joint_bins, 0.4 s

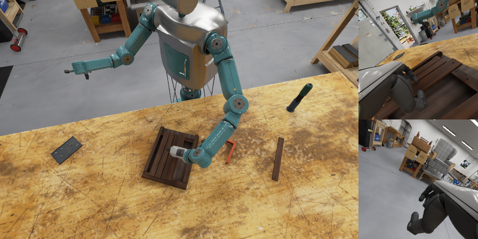R joints 56 9 9 57 -49 -115 111, 525 -486 73, 4 -25 -97, -74 -66 14, 21, tips 16 22 106, 17 72 108, 7 44 74. L joints 63 55 -59 58 120 -72 -73, 528 365 50, -12 -22 -97, -46 88 -14, 13, tips 17 -27 106, 17 -67 108, 7 -45 63. Torso joints 252. Base. Camera 775 648 961, -38 -39 -84, -69 72 -3

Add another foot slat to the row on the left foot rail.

128 128 128 128 128 128 128 55 128 128 128 128 128 128 128 128 128 123 121 129 117 128 130 118 0 128 128 128 128 128 128 128 128 128 128 128 128 128
